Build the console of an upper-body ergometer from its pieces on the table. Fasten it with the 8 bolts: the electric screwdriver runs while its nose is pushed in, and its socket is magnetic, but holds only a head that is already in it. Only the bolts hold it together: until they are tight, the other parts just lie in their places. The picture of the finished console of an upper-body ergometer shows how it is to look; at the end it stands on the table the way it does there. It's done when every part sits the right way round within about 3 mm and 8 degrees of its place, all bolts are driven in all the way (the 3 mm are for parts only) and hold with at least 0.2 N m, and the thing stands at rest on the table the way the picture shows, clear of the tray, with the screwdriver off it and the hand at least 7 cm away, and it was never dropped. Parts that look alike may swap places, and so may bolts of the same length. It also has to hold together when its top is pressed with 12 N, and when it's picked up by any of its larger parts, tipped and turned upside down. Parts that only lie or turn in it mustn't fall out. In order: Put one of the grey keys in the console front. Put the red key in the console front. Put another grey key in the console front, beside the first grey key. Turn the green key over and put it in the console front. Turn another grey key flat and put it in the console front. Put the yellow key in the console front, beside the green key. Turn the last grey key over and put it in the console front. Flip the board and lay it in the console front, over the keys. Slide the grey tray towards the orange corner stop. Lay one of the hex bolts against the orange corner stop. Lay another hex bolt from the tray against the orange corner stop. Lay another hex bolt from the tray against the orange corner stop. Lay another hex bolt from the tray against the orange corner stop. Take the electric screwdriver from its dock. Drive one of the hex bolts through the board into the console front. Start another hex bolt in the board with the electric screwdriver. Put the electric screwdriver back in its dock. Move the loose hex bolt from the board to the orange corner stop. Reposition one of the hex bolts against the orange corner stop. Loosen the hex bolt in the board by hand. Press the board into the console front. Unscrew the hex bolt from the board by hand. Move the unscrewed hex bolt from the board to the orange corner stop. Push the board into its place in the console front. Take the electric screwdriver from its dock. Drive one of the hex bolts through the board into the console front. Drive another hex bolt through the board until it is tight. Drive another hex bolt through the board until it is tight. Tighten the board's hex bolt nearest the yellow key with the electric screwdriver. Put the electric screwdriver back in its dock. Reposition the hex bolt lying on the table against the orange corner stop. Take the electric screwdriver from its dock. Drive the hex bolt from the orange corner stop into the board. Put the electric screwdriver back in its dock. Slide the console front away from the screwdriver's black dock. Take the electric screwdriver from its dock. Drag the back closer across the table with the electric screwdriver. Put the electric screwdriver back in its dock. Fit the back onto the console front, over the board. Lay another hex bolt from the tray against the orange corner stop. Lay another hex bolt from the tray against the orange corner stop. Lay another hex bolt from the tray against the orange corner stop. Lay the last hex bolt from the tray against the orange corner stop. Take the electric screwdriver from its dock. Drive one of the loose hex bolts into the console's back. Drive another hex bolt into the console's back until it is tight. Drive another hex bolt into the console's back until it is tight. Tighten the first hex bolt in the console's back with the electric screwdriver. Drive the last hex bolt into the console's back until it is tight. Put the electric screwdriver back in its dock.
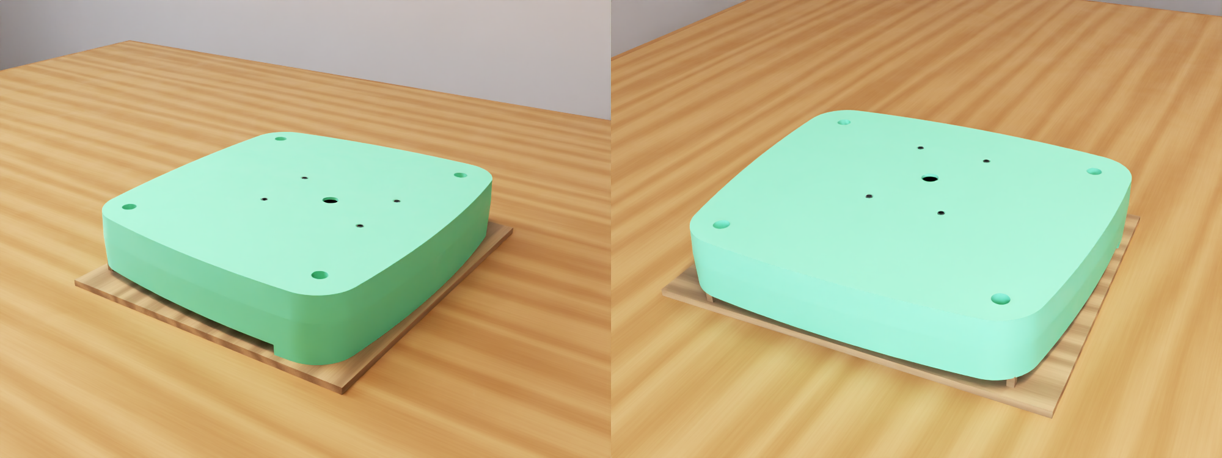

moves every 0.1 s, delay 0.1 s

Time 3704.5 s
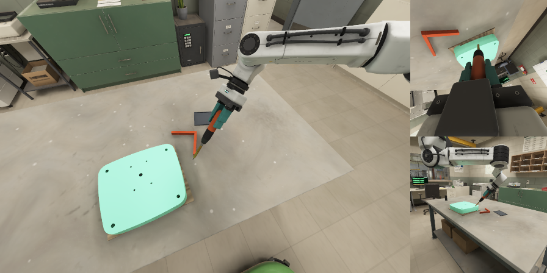C556 R504596328458579455543473414030e594523306 E480556

R466486503512486489500
R464486502513486490500
R462487502514486491500
R460490502515486491500
R457492500516486492500
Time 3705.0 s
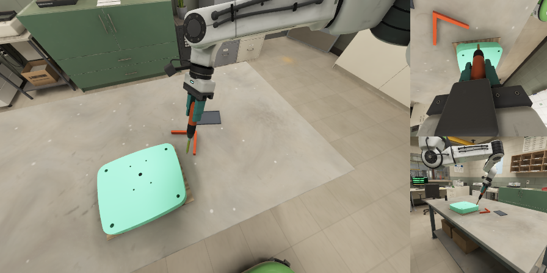C556 R490593326484594469560484422030e573513308 E480556

R454494497516487493500e446481501
R453498494517488495500
R453502492516489496500
R461505491513492498500
R471503493509494499500
